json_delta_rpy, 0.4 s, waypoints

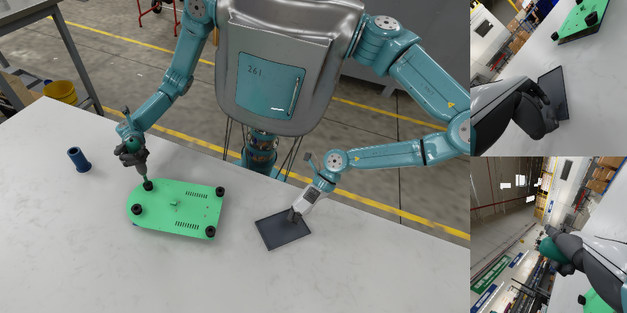R 471 -196 981, 0 91 41, 100 0 -1, 0, tips 65 96 78, 21 30 75, 5 30 61. L 366 215 773, 1 0 -100, -94 34 -1, 4, tips 17 -33 107, 18 -61 108, 6 -43 74. Base. Camera 790 129 1490, -61 -19 -77, -38 92 7

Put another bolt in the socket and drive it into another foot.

{"right": {"position": {"x": 0.0, "y": 0.0, "z": -4.0}, "rotation": {"roll": 0.0, "pitch": 0.0, "yaw": 0.1}, "thumb": {"thumb_x": -0.5, "thumb_y": 0.1, "thumb_z": 2.0}, "index": {"index_x": 1.1, "index_y": 2.5, "index_z": -8.9}, "middle": {"middle_x": 0.6, "middle_y": 4.6, "middle_z": -3.9}}, "left": {"position": {"x": -0.2, "y": -0.2, "z": 0.4}, "grip": 0.03, "thumb": {"thumb_x": 0.1, "thumb_y": -0.6, "thumb_z": -0.7}, "index": {"index_x": 0.0, "index_y": 0.6, "index_z": 0.0}, "middle": {"middle_x": 0.0, "middle_y": 0.0, "middle_z": -0.8}}, "base": {"forward": 0.2, "left": -0.2, "turn_left": 0.0}}
